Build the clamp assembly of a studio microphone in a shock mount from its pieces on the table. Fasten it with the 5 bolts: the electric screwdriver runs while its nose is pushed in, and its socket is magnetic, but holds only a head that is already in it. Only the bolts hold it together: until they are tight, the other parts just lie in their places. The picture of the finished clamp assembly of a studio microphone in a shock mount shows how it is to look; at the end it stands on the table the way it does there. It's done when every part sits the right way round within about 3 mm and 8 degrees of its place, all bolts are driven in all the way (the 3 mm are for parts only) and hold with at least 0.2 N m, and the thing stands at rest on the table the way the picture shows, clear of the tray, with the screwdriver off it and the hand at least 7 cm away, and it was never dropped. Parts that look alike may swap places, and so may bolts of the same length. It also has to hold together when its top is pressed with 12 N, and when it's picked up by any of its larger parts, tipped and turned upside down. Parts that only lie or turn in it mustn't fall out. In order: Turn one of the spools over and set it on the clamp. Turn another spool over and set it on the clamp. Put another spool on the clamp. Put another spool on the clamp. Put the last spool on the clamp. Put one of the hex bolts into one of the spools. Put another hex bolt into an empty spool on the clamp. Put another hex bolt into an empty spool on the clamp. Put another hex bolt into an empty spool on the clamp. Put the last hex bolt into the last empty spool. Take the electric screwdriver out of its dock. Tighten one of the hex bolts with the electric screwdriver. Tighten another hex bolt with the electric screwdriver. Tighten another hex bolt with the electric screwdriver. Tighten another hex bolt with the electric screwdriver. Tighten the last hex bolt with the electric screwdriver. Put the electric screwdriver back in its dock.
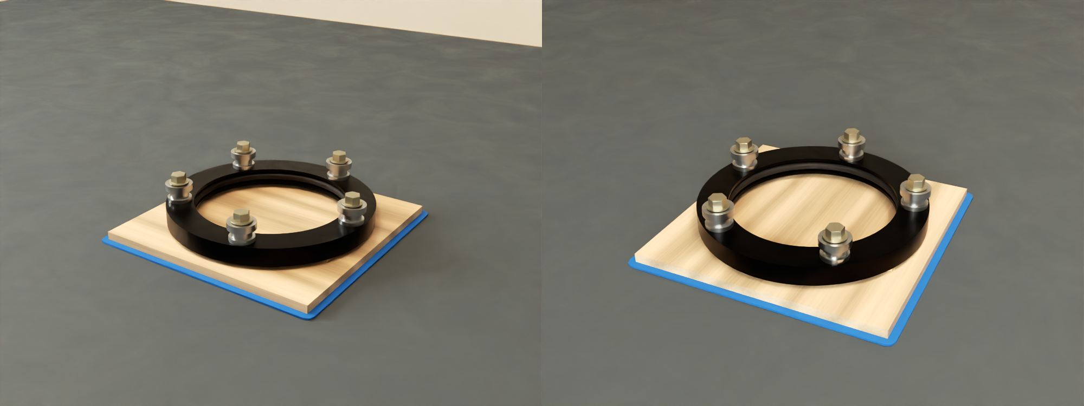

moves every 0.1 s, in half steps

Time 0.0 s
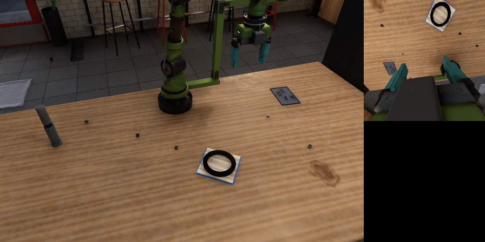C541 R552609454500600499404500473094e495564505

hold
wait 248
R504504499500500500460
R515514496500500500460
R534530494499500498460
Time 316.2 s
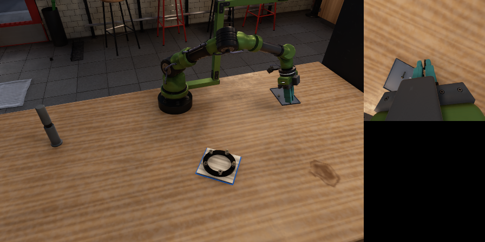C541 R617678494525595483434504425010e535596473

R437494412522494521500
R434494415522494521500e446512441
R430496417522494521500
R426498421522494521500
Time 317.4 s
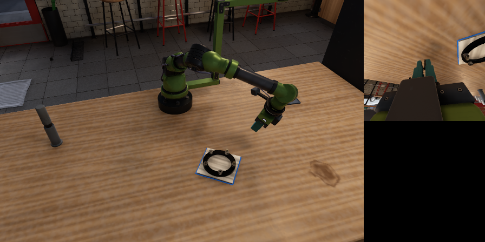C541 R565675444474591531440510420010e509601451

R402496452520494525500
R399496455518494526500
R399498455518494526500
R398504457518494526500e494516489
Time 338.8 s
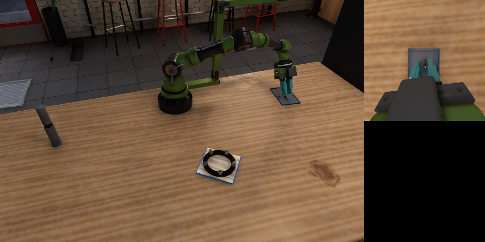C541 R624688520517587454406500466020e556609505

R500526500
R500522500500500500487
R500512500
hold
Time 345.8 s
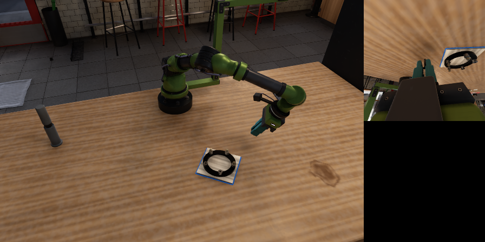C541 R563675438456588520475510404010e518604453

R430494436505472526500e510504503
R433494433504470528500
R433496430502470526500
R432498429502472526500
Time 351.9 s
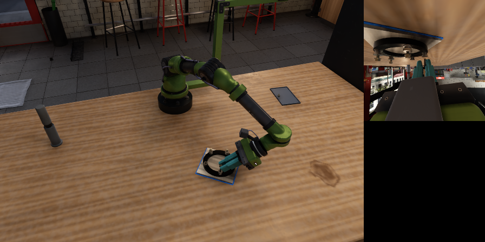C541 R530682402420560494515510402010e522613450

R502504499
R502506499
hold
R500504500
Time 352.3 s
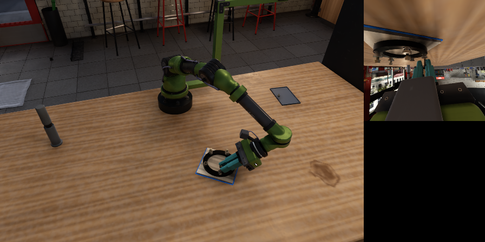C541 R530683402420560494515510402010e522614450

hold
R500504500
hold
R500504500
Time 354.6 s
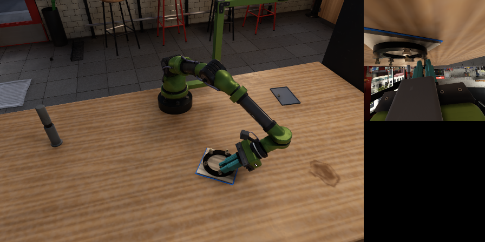C541 R530684401420560494515510402010e523615450

R500492500
R501490502
hold
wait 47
R500498500
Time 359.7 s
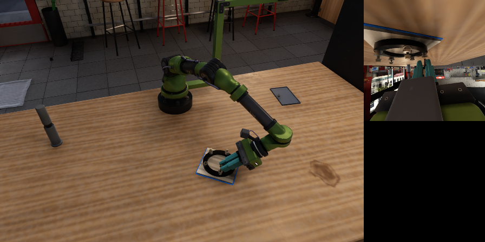C541 R530682402420560494515510402010e523614451

R500486500
R500470500
R504456505501500492500
R505448514504500482500
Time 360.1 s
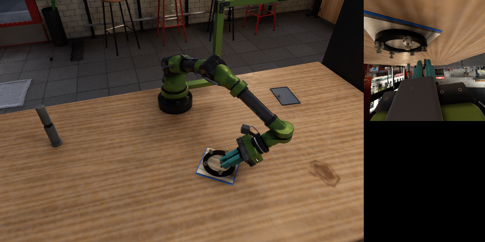C541 R530678402420560494515510402010e522610452

R508452519508502474500
R509462521508502468500
R509466521509502465500e437454504
R510468523507502464500
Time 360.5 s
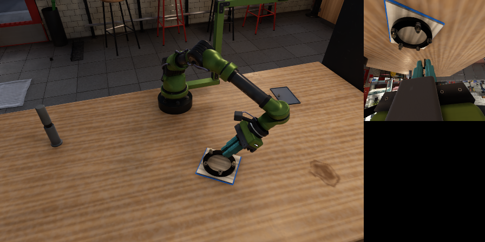C541 R532667406437578498517511402010e511598454

R511468524507502464500
R514468527506502465500
R515466529506502465500
R518466529506502465500
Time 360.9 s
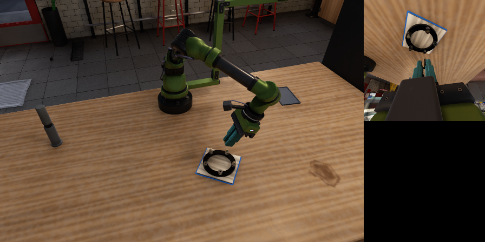C541 R534661411457590502518511402010e498589457

R522466528506504465500
R528466529506504465500e447480513
R537472525505504464500
R546482517505504464500
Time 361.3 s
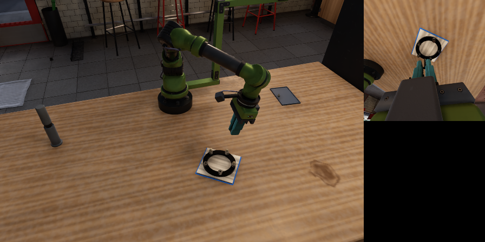C541 R541653418485599506519509402010e487585460

R551502503503504465500
R553524489503504465500
R551544481503506465500
R547556476502506463500
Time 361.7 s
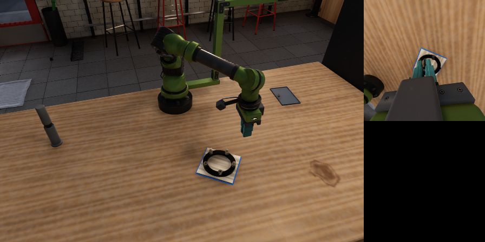C541 R552657417512599509518507402010e482589455

R542568472500508464500
R539576469499508466500
R538584468498510468500e471572459
R535590467496510472500
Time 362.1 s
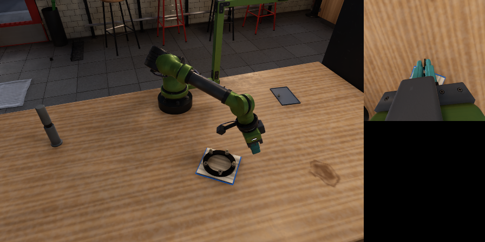C541 R560671411534594508514503401010e476602447

R529586475496506482500
R519578482498504491500
R511562489
R504542495
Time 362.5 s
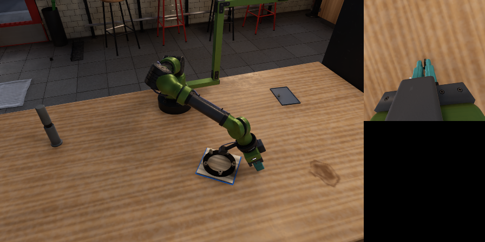C541 R566688407545589505510501400010e476613441

R499522498
hold
hold
hold
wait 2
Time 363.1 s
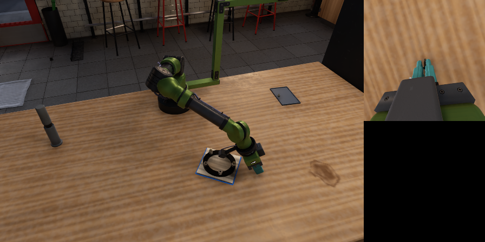C541 R566692406545589505510501400010e477615441

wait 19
R499502498499498498500
hold
R500504500
hold
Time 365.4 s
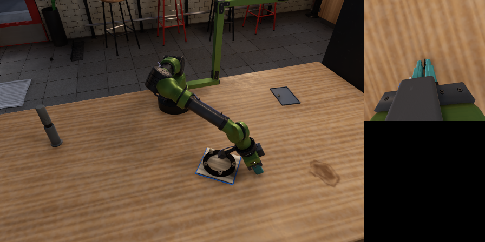C541 R566692406545589505511500401010e476615441

R500502500
R500502500500500500516
hold
hold
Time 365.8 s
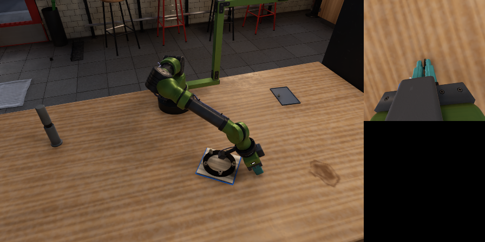C541 R566693406545589505511500401010e476615441

hold
hold
hold
hold
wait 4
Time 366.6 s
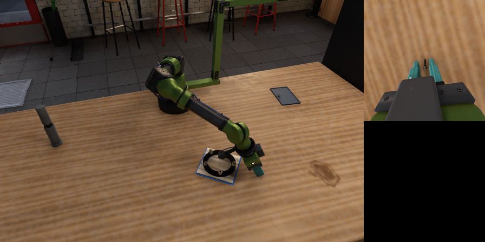C541 R566693406545589505511500401026e476615441

Re525462513
hold
hold
hold
hold
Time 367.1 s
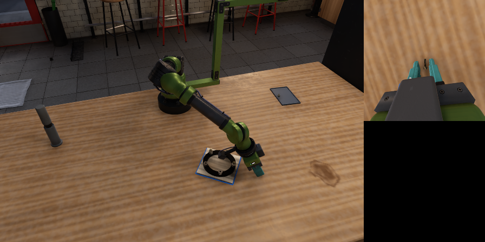C541 R566693406545589505511500401026e480611442

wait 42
Re508490504
Re521474511
Re532466515
Re535466516
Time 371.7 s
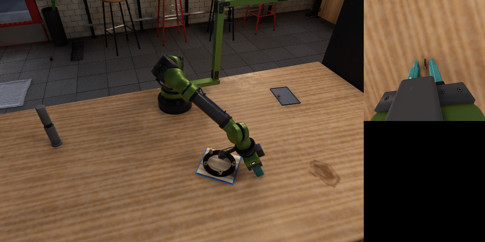C541 R566693406545589505511500401026e484606444

Re536468517
Re536470517
Re538474519
Re538476519
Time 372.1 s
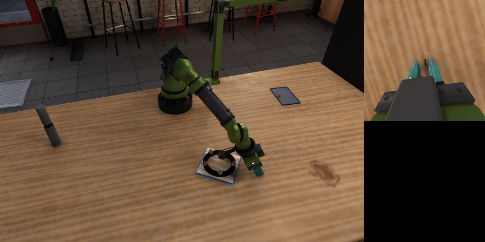C541 R566693406545589505511500401026e491600448

Re539480518
Re540482519
Re540484519
Re532488515
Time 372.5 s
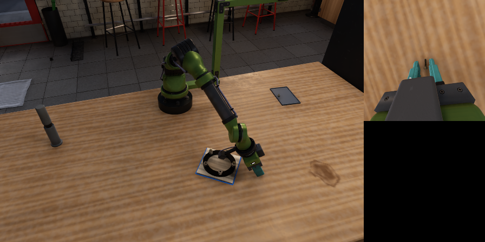C541 R566693406545589505511500401026e500596452

hold
hold
hold
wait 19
R500496500
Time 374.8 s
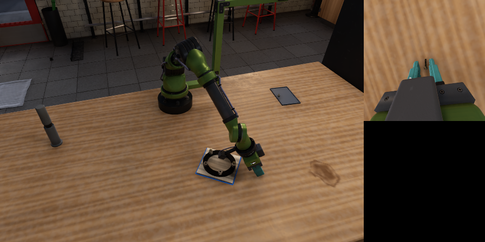C541 R566693407545589505511500401026e502595453

R499484498
R499472498500500500494
R500470500499500496500
R500474500501502492500
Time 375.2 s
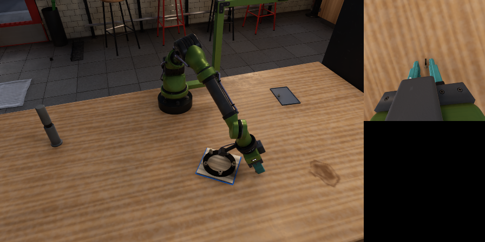C541 R566688406546588505511500401026e501593454

R499482498500502487504
R500488497501502484500
R500502497500502487500
R500512500
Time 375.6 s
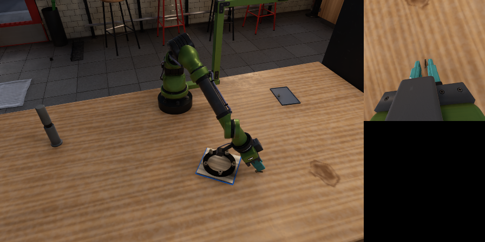C541 R565686406555584505509499400020e495593453

R501510502500500497500
hold
hold
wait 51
R500506500
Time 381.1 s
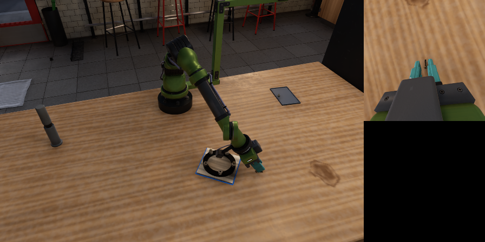C541 R566687406556583505509499400020e495593453

R497516500502500499500
R497524500
R500526500
R500520500500500500487
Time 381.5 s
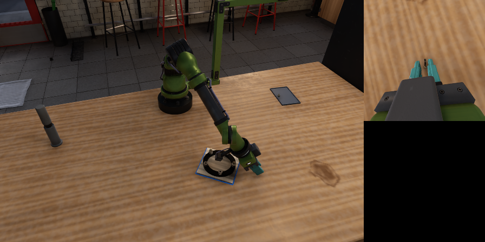C541 R565692406556583505509500400020e494596450

hold
hold
hold
hold
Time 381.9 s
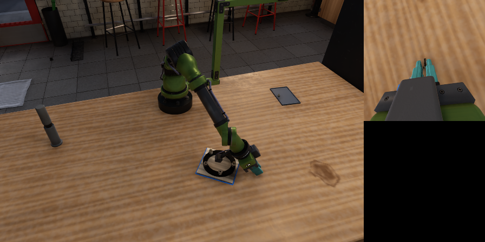C541 R565693406556583505509500400013e494597450

hold
hold
R503500500500500500496
hold
R500500500
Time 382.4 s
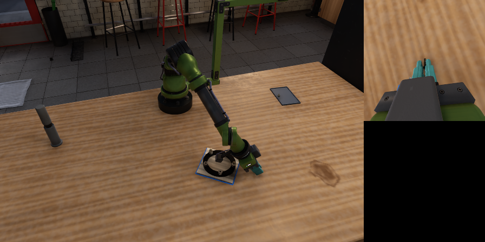C541 R566693406556583505509500400010e495597450

hold
Re486506495
hold
hold
